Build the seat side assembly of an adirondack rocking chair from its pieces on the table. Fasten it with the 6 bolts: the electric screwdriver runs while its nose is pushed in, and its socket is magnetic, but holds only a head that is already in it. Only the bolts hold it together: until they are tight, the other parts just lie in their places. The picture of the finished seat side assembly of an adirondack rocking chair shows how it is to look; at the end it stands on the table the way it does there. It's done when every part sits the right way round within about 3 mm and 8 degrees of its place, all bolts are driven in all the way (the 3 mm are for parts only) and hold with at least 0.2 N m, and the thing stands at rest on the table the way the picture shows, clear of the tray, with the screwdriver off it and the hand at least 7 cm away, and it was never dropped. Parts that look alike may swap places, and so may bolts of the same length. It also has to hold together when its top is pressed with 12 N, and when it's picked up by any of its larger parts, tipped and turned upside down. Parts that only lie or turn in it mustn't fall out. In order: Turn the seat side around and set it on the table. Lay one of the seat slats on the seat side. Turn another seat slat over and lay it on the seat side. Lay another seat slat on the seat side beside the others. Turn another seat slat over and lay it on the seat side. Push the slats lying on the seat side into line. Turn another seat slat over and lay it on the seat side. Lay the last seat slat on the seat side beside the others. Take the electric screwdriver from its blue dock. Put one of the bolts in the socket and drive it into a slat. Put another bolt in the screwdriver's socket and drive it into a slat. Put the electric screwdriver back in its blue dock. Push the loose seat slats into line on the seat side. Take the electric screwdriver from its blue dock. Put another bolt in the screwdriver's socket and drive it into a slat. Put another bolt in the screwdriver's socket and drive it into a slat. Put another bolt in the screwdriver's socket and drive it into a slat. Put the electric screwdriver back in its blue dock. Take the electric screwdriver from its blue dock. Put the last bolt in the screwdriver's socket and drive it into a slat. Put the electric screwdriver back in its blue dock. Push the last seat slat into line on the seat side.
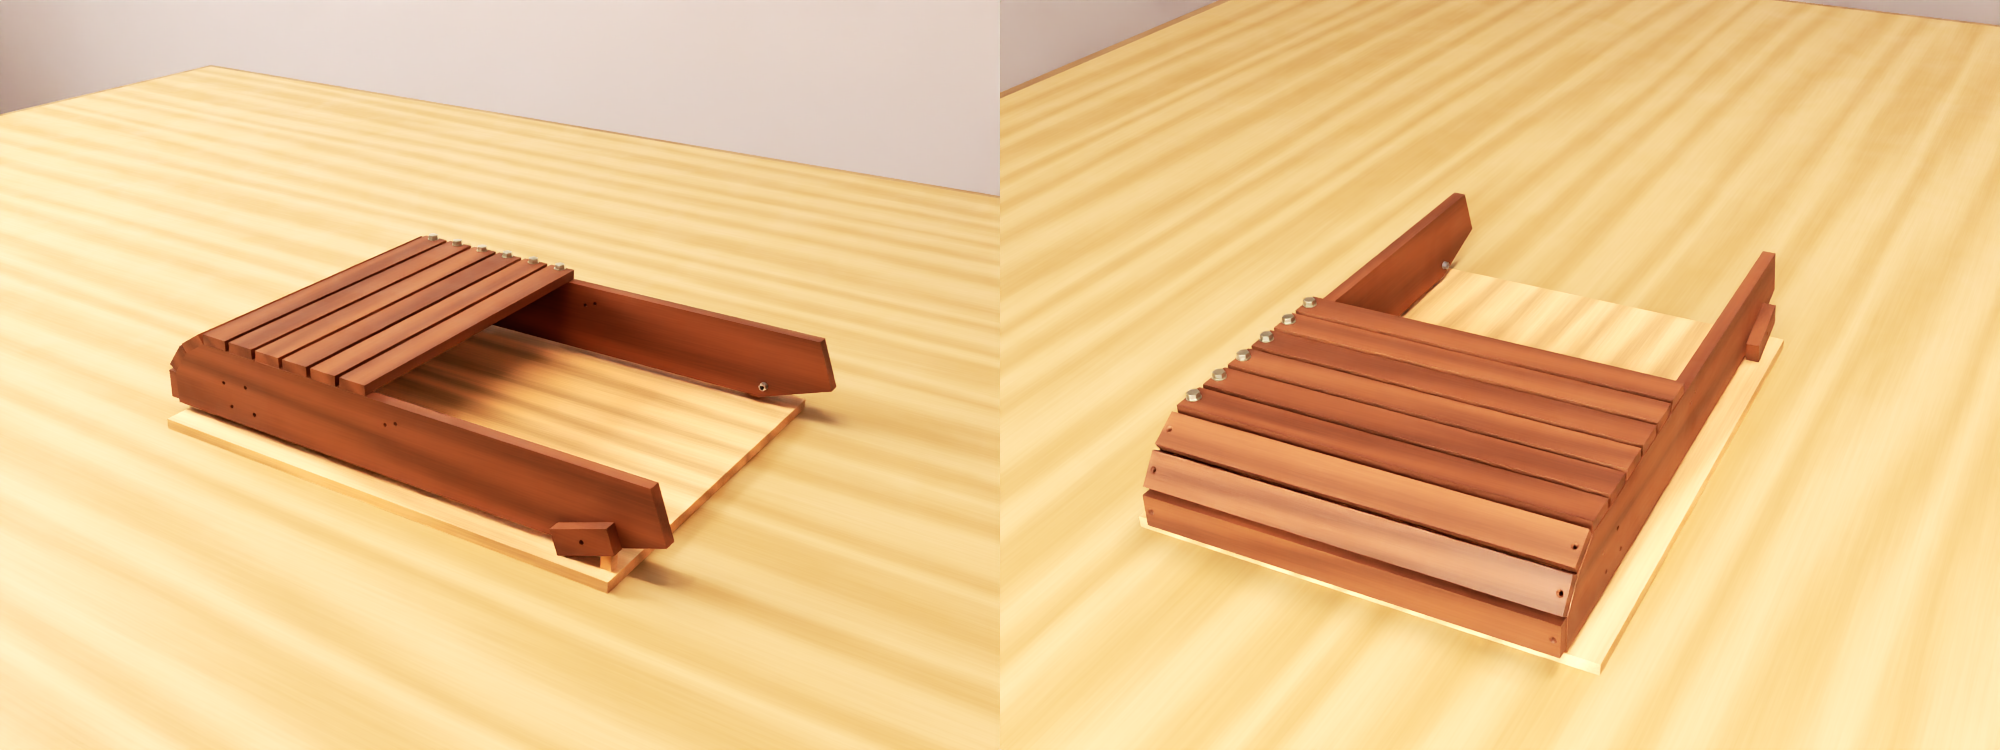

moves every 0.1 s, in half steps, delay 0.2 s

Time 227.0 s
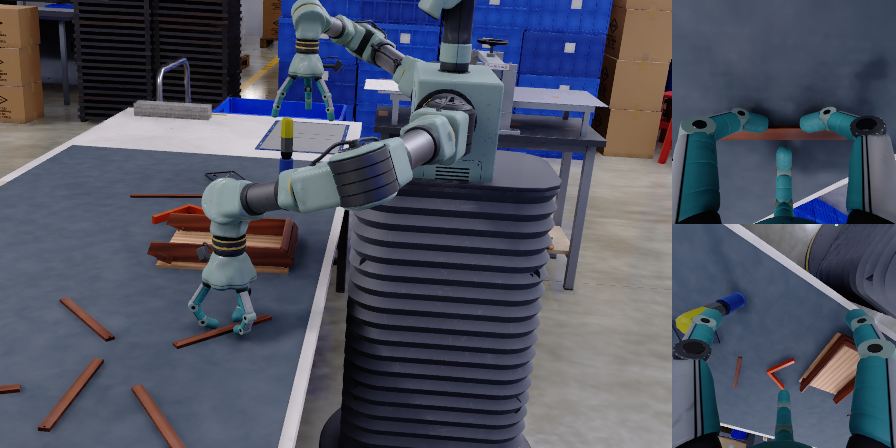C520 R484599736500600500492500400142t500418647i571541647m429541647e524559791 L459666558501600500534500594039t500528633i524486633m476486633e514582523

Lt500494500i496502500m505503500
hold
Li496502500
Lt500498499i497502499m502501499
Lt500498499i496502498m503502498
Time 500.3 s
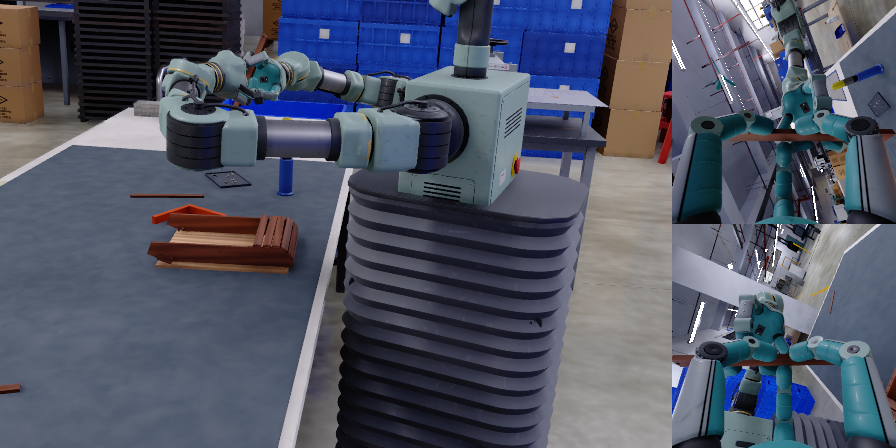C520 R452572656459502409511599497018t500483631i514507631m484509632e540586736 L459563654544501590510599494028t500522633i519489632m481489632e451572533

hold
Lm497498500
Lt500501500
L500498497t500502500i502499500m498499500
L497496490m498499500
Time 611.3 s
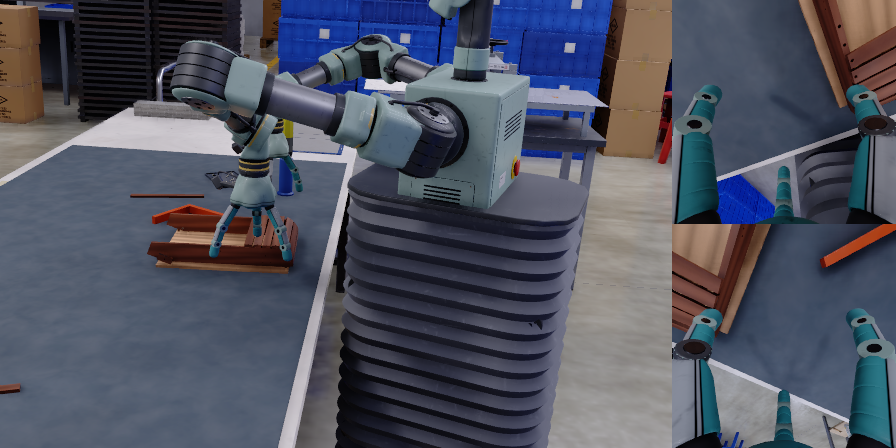C520 R465643702500600500501500600142t500418647i571541647m429541647e528561727 L464642603500600500501500600142t500582646i571459647m429459647e452549543

R572434506 L490422449
R592422508 L484404436
R606412507 L481392428
R612404505 L480388424e553462403
R613400503 L481386423
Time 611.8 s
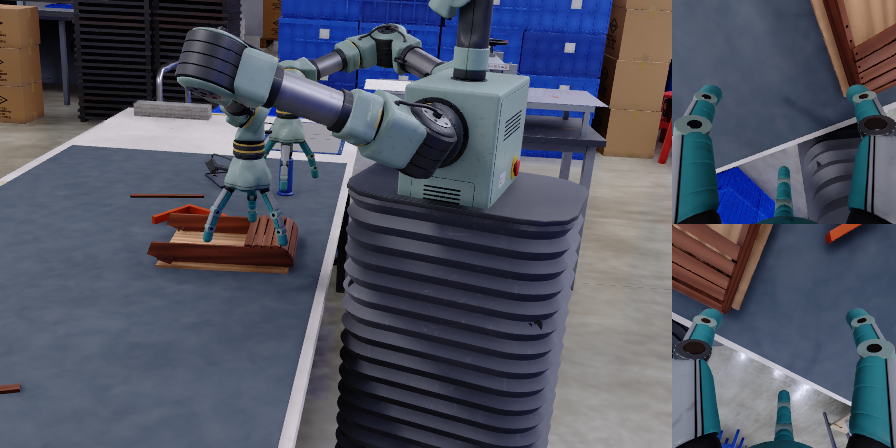C520 R479631704499600500501500600142t500418647i571541647m429541647e540552734 L462628594500600501501499600142t500582646i571459647m429459647e459542529

R612400505 L484384420
R612402505 L487392423
R612404505 L489404429
R605412502 L490424444e538492451
R589422502 L493442459
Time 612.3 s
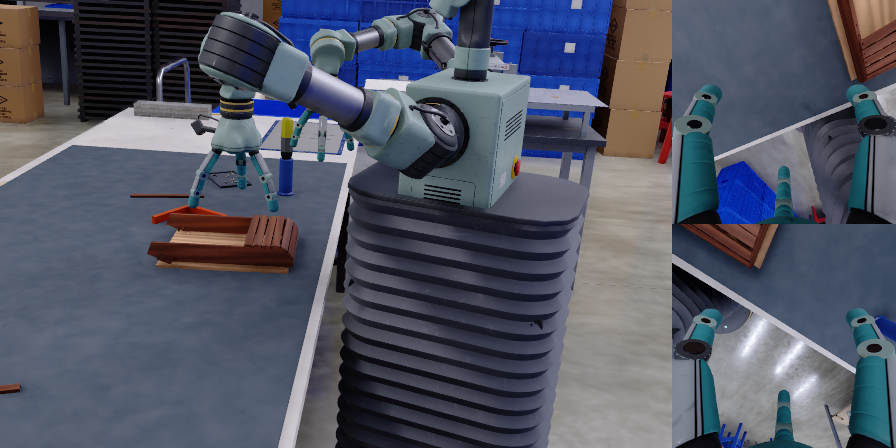C520 R500612705499600500501500600142t500418647i571541647m429541647e562543739 L458607579500600501501499600142t500582646i571459647m429459647e471536510

R570438500 L494462477
R550452501
R534470501 Le497504503
R518482501
hold
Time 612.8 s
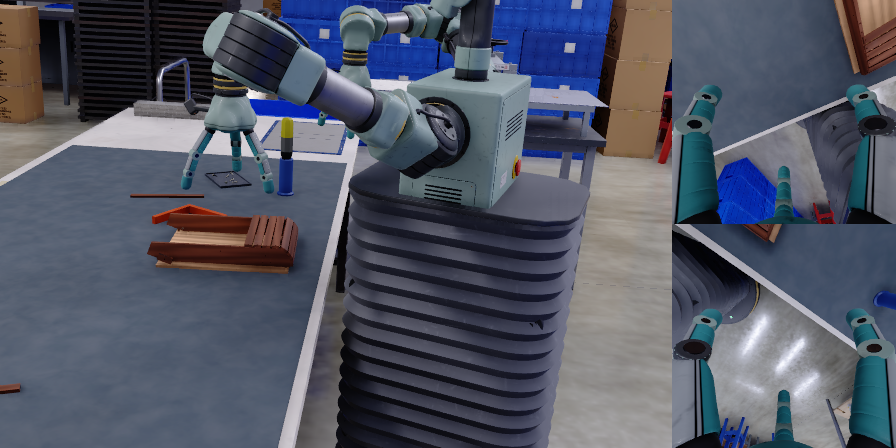C520 R514600706499600500501500600142t500418647i571541647m429541647e576540740 L457599574500600501501499600142t500582646i571459647m429459647e475535505

hold
hold
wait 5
B500499502
B498495507
B496490515
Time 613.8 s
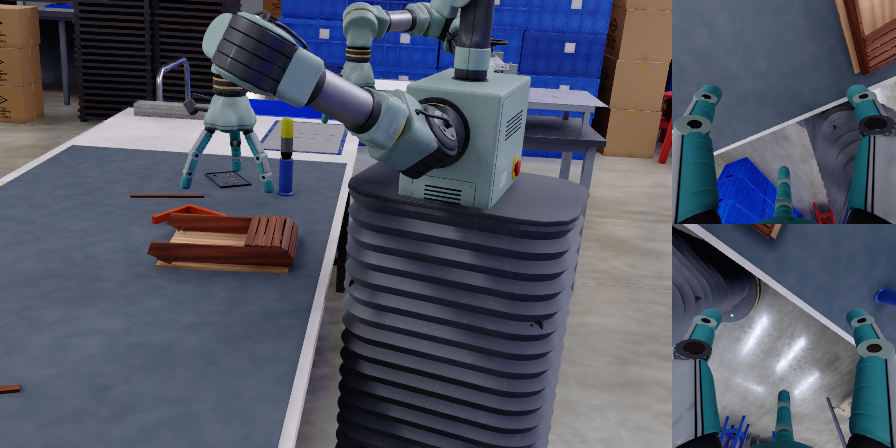C520 R515599706500600500501500600142t500418647i571541647m429541647e576540740 L457599574500600500501500600142t500582646i571459647m429459647e474536505

L506496501 B494485524
B493480532
B491474540
B490469547
B488465554
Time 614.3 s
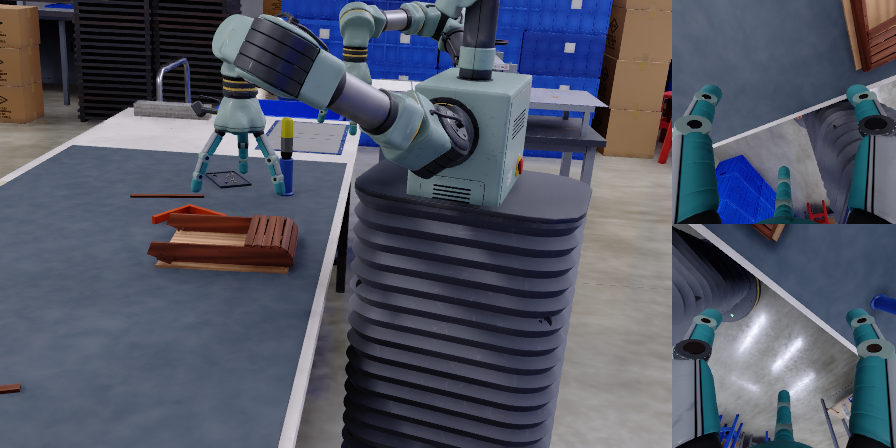C520 R512599706500600500493500600142t500418647i571541647m429541647e570540747 L464599570500600501494499600142t500582646i571459647m429459647e489536503

B487461560
B486457566
B486453572
B485450577
B484447581
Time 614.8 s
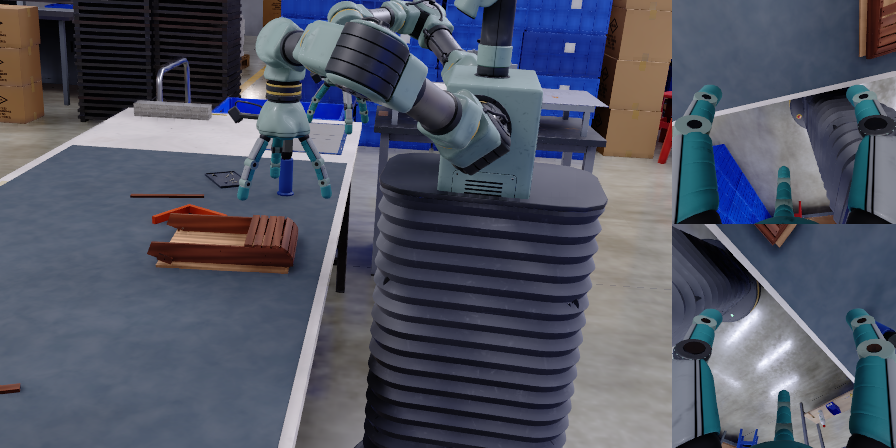C520 R505599708500600500473500596142t500418647i571541647m429541647e553540759 L486599565500600501474499597142t500582646i571459647m429459647e525536505

B483445584
B483443588
B483442590
B483440591
B482440591
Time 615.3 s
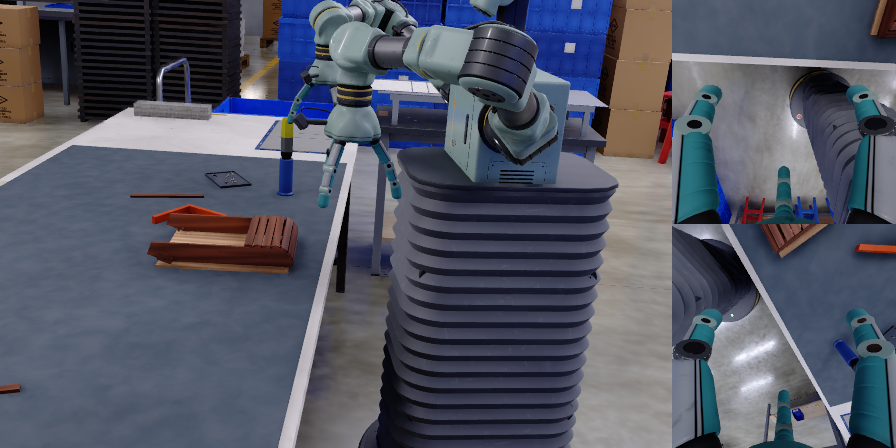C520 R495599708500600500447500585142t500418647i571541647m429541647e525540770 L517599565500600501447499585142t500582646i571459647m429459647e572536519

B482440591
B483441591
B483442589
B483444587
B483446583
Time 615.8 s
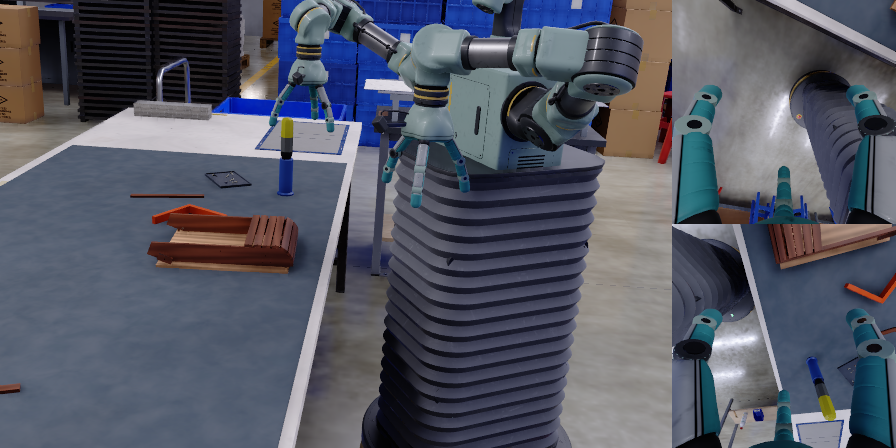C520 R484599704500600500423500564142t500418647i571541647m429541647e493540773 L549599575500600501424499565142t500582646i571459647m429459647e616536548

B484448580
B485451575
B486454570
B487458564
L502498499 B488462558
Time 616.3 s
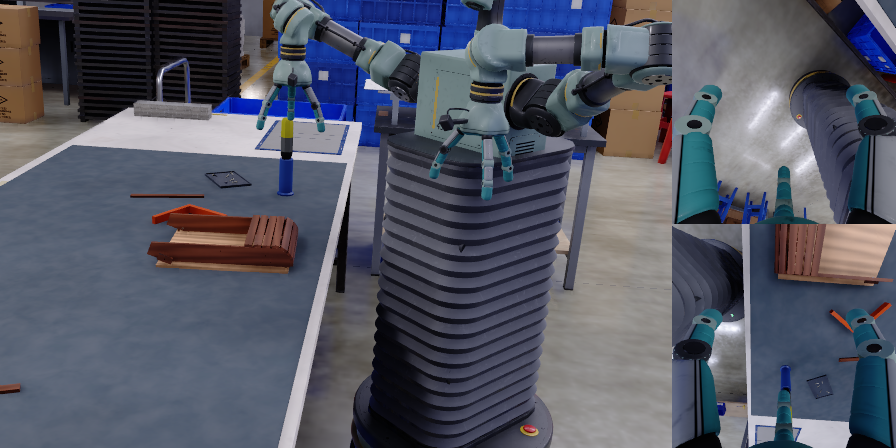C520 R475599698500600500409500541142t500418647i571541647m429541647e466540767 L574599592500600500409499541142t500582646i571459647m429459647e645536584

B489467551
B490472544
B492477537
B494481529
B495486521
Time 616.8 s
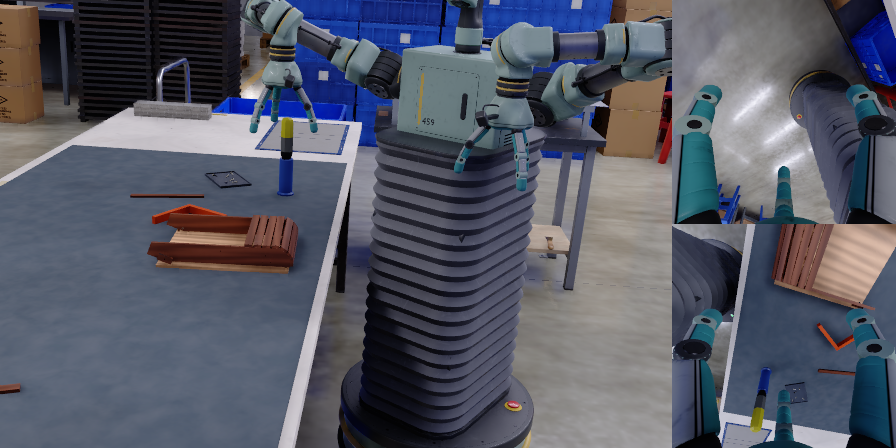C520 R471599693500600500403500523142t500418647i571541647m429541647e450540760 L587599607500600500403500524142t500582646i571459647m429459647e658536610

B497492513
hold
hold
hold
hold
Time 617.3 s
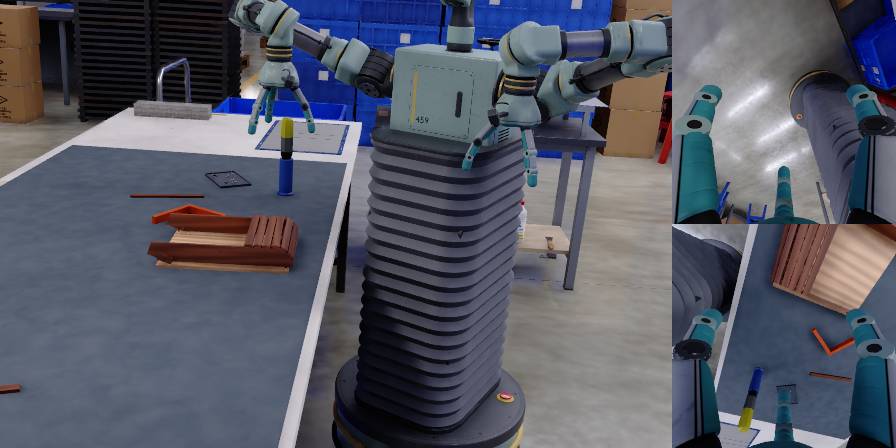C520 R470599691500600500402500518142t500418647i571541647m429541647e446540757 L590599611500600500402500518142t500582646i571459647m429459647e660536616

hold
hold
hold
hold
hold
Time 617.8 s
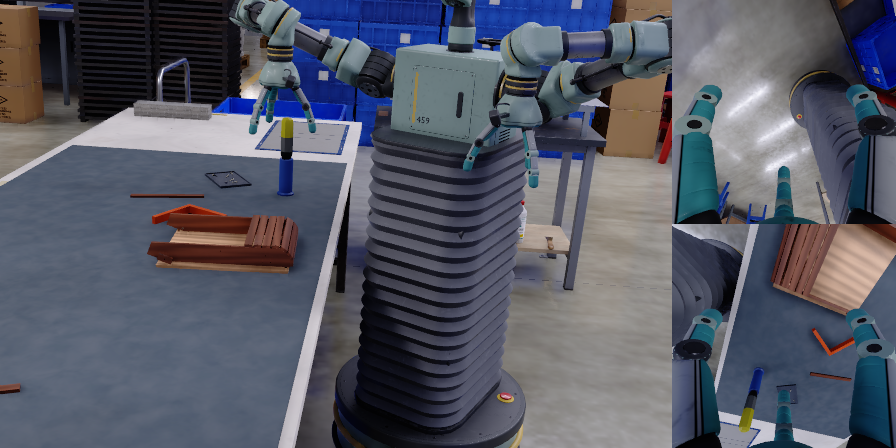C520 R470599691500600500402500518142t500418647i571541647m429541647e447540757 L590599611500600500402500518142t500582646i571459647m429459647e661536616

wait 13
R497500505t500505500i495498500m504498500
R489502512
R472512523500502500500t500511500i490494500m509495500
R452522536500504500500t500507501i498498501m503499501
R431534551500506500500t500510502i486492503m514492503
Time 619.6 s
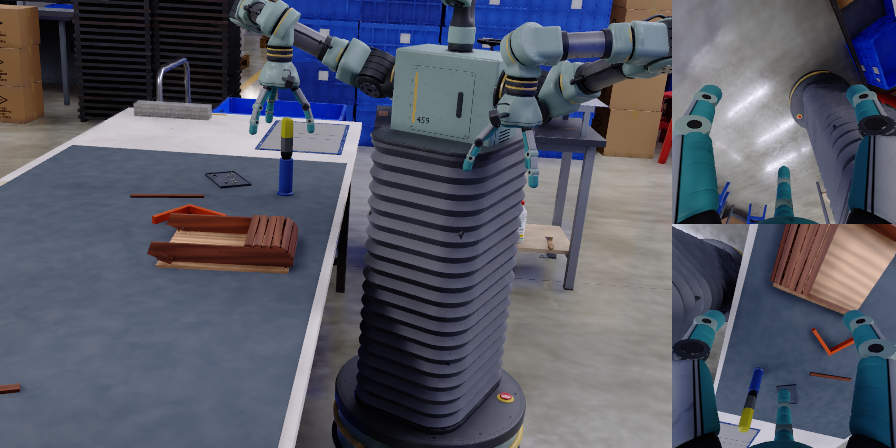C520 R469600692500600500402500518139t500423647i566539647m433539647e446541759 L590599611500600500402500518142t500582646i571459647m429459647e661536616

R414544565500506500500t500521502i471483502m529483502
R400548571500508500500t500521502i469482501m531482501
R394552573t500529498i463478494m537478494e498578577
R391552573501508502500t500521495i475486490m525486490
R393552571501508502500t500527490i474485485m526485485e505578563
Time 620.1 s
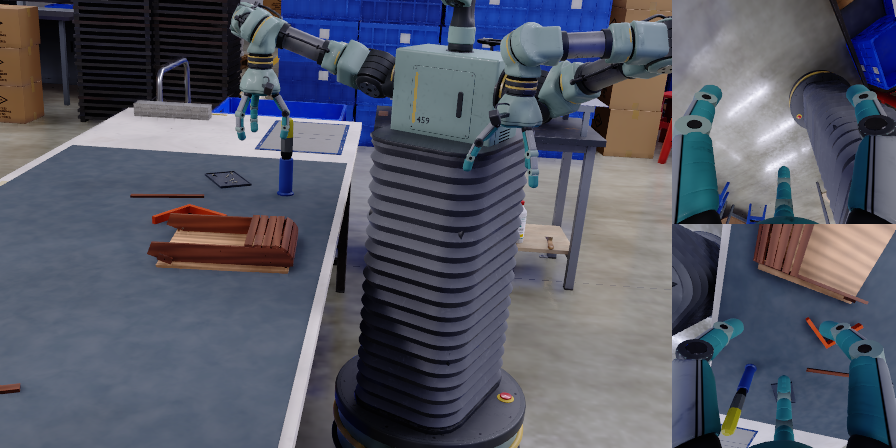C520 R454607702501600500402501522076t500448650i537521650m463522650e445552773 L590599611500600500402499518142t500582646i571459647m429459647e661536616

R393552574501508502500t500515494i490495493m510495493
R393552574501508502500t500494500i512507498m487507499
R392550577500508503500t500493497i517510496m483510496
R391548578500508503500t500490497i518510500m482510500
R392550580500508503500t500503491i505503495m496502494
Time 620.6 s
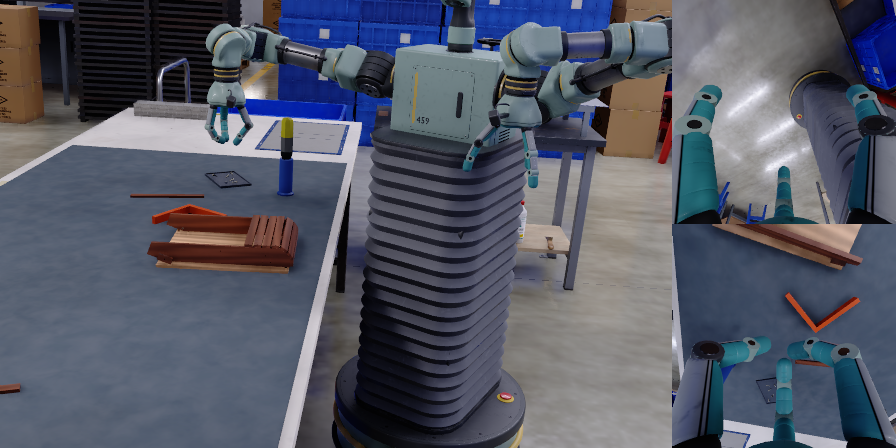C520 R432618716501600500404501527032t500469643i518510638m482511639e447566785 L590599611500600500402500518142t500582646i571459647m429459647e661536616

R395552580501508502500i500500497
R395554580501508502500t500504494i498499496m502499496
R396556582501508502500t500499497i498499498m502499498
R396552582t500501498i498499499
R396550582501508502500i498499500m502499500
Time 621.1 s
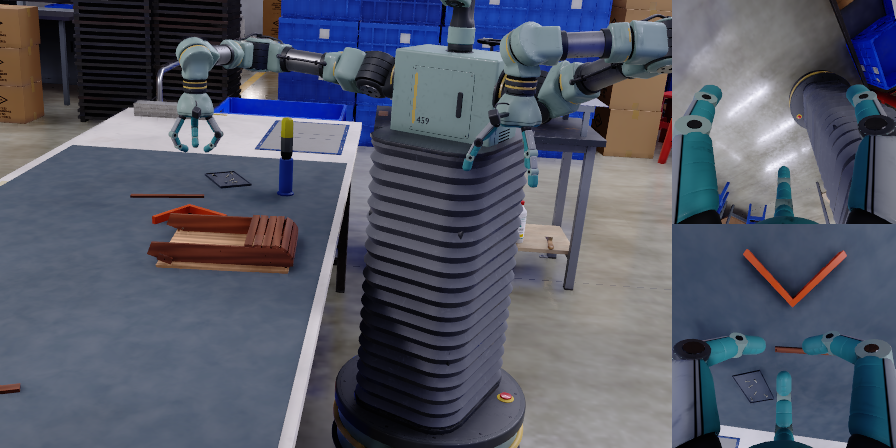C520 R410629731501600500405501532045t500470634i526515633m474515633e449572790 L590599611500600500402500518142t500582646i571459647m429459647e660536616

R401546578t500503500
R409542569500508503500t500500501i498499499m502499499
R424534556t500505498i493496497m508495497
R443524541500504503500t500501500i500500501m500500501
R463512527t500501500i502501501m499501501
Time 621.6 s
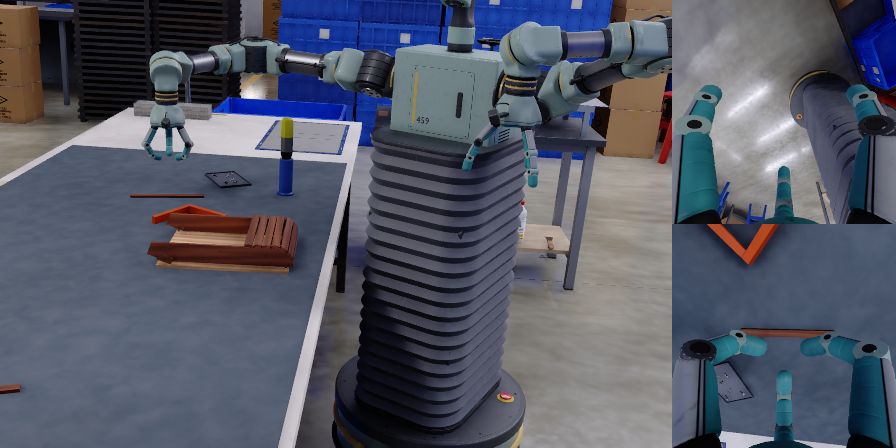C520 R390639746501600500407501536040t500470633i524514632m476514632e447572786 L590599611500600500402500518142t500582646i571459647m429459647e660536616

hold
R495498507
hold
hold
hold
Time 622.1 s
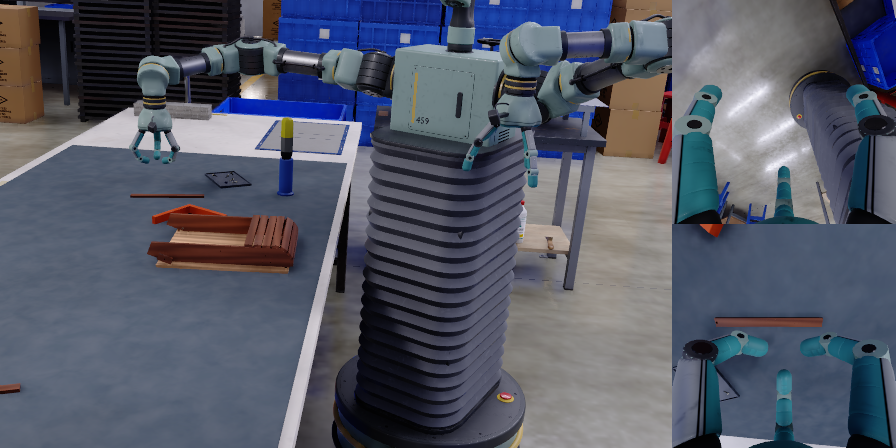C520 R384642750500600500407500537040t500472633i524514633m476514633e446572783 L590599611500600500402500518142t500582646i571459647m429459647e661536616

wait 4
B497498503
B490494511
B485490519
B486491518
hold
hold
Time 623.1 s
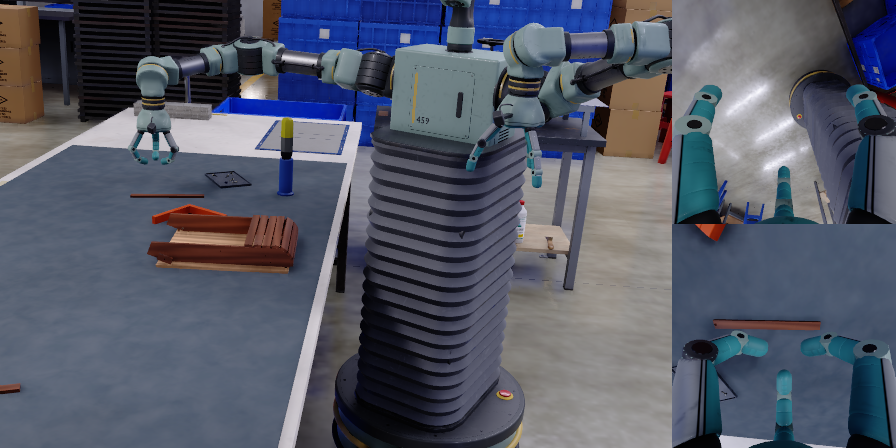C520 R383642748500600500406500534040t500472633i524514633m476514633e444572783 L594599616500600501401500515142t500582646i571459647m429459647e665536625

hold
hold
hold
hold
hold
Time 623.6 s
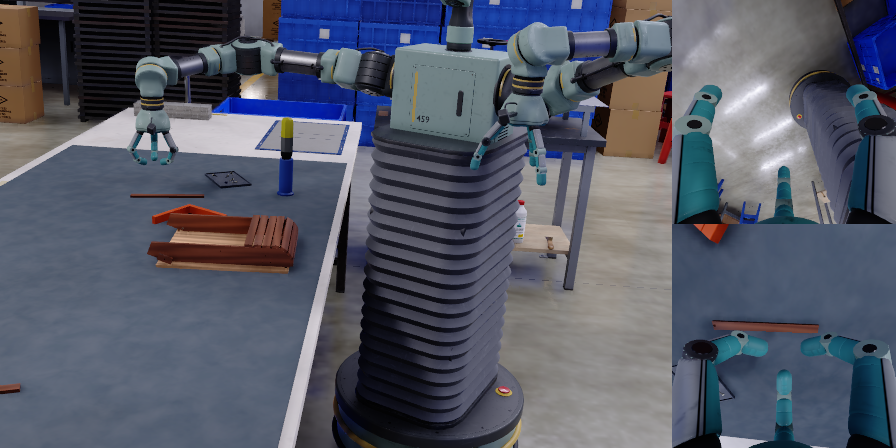C520 R383642746500600501406500533040t500472633i524514633m476514633e443572783 L595600616500600501401500514142t500582646i571459647m429459647e665536626

hold
hold
hold
hold
hold
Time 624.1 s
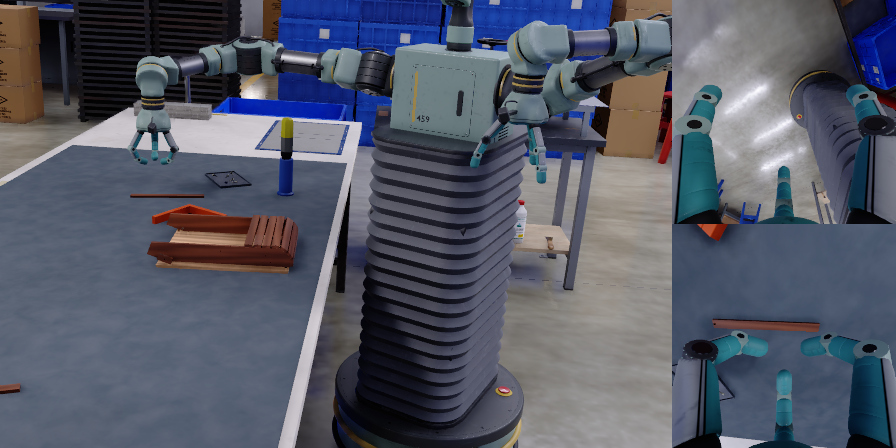C520 R383642748500600500406500534040t500472633i524514633m476514633e443572783 L595599617500600500401500514142t500582646i571459647m429459647e665536626

hold
hold
hold
hold
hold
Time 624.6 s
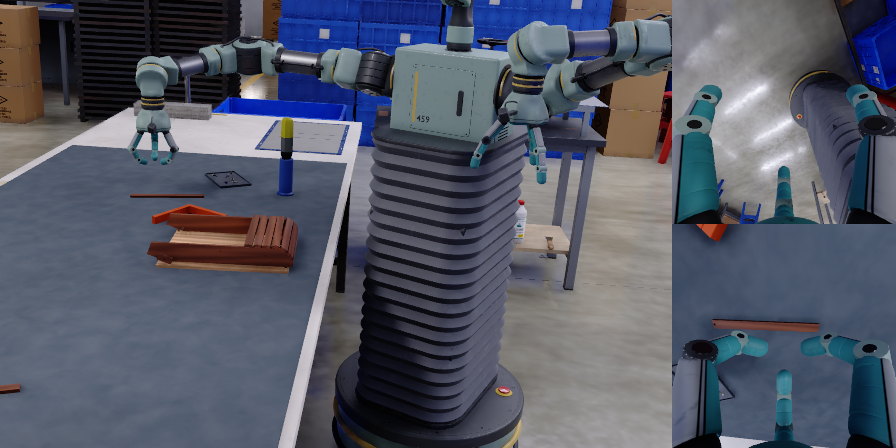C520 R383642747500600500406500534040t500472633i524514633m476514633e443572783 L595599617500600500401500514142t500582646i571459647m429459647e665536626

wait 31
R506498501
R511504501
R523514502500502500500
R536530507
R549544509500504500500
R559556509500504500500
R560562511500506500500
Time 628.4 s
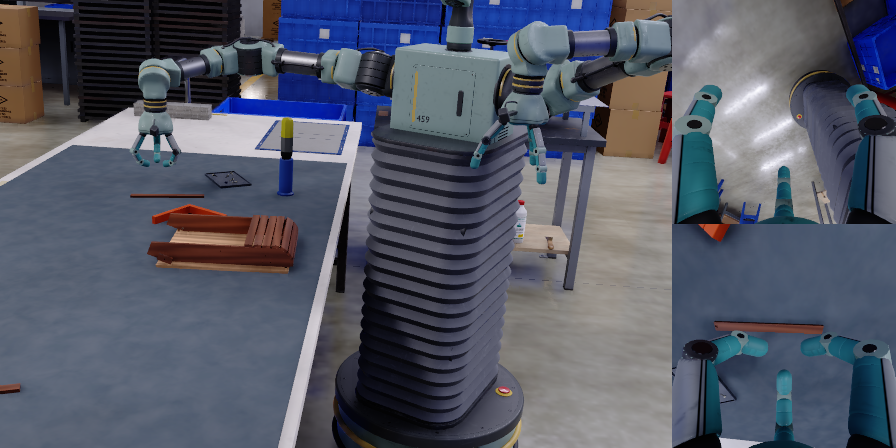C520 R386645748500600500406500534040t500472633i524514633m476514633e445574787 L595599617500600500401500514142t500582646i571459647m429459647e665536626

R553568508
R539570507
R525568505
R511558504
R507544502
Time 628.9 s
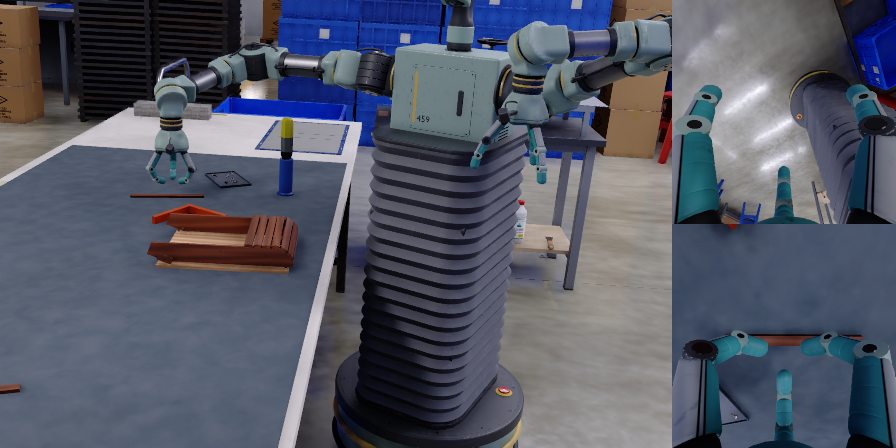C520 R396658750500600501407500537040t500472633i525514633m476514633e447577792 L595599617500600500401500514142t500582646i571459647m429459647e665536626

R504530502
R503518500
R503510500
hold
hold
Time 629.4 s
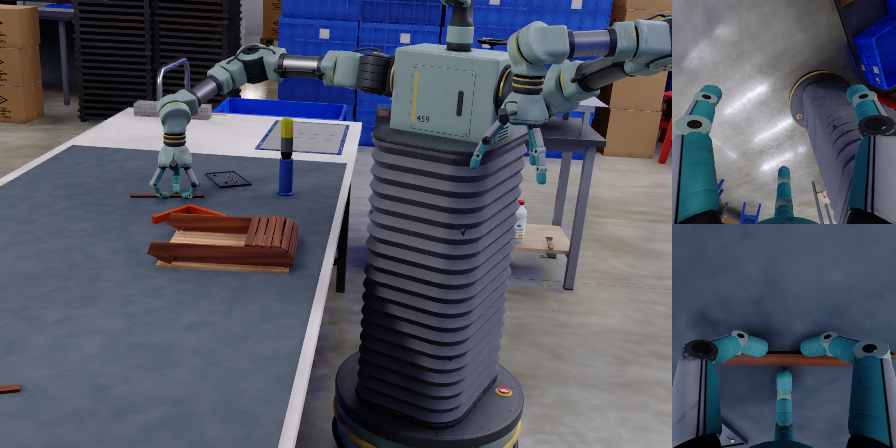C520 R397667750500600500407500537040t500472633i524514632m476514632e446578790 L595599617500600500401500514142t500582646i571459647m429459647e665536626

hold
Rt500505501i496498501m504497501
hold
Rt500510500i492495500m508495500
Rt500510500i490494500m509495500
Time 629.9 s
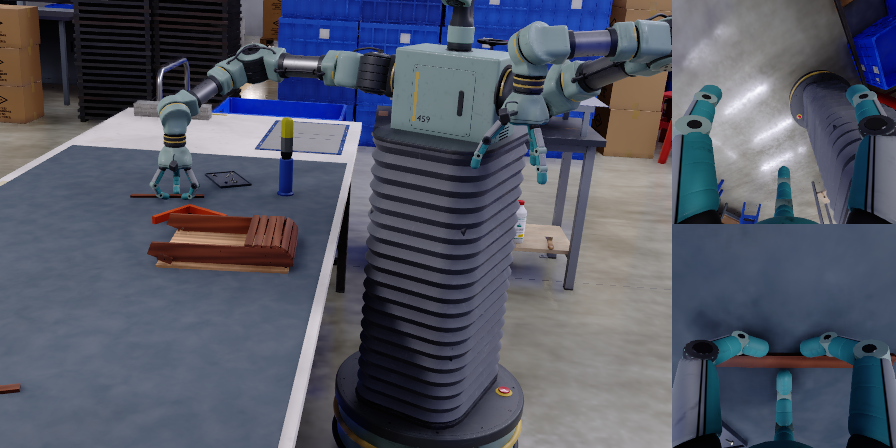C520 R397667750500600500407500537034t500476633i522513632m479512632e446578790 L595599617500600500401500514142t500582646i571459647m429459647e665536626

Rt500498500i499499500m501499500
R503498500t500498499i498499498m503498498
R501498502
R503496500t500502499i497499498m504497498
R503494500i497499499m504498499
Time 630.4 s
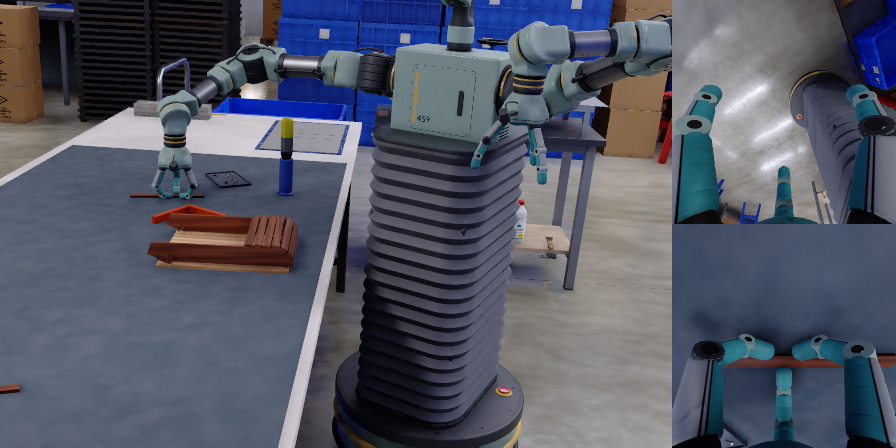C520 R397667750500600500407500537023t500479631i517509631m483510631e446578790 L595599617500600500401500514142t500582646i571459647m429459647e665536626

hold
hold
hold
hold
hold
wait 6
